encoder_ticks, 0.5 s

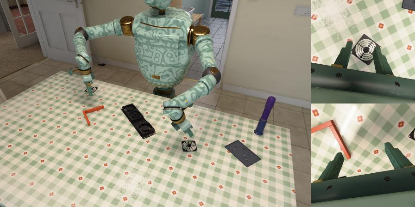R joints 78 64 -84 110 107 -98 117, 445 -325 112, 0 0 -100, -67 -74 0, 88. L joints 75 32 -75 60 124 -145 46, 517 344 91, -40 31 -87, 62 79 0, 45. Torso joints 304. Base. Camera 1301 522 821, -74 -34 -58, -42 91 1
2937,2779,1091,3295,3265,938,3384,88,2906,2411,1191,2732,3463,395,2573,45,304,0,0,2048

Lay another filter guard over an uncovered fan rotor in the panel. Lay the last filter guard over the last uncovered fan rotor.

2938,2778,1090,3296,3266,937,3386,88,2905,2412,1192,2731,3461,396,2571,45,304,0,18,2048
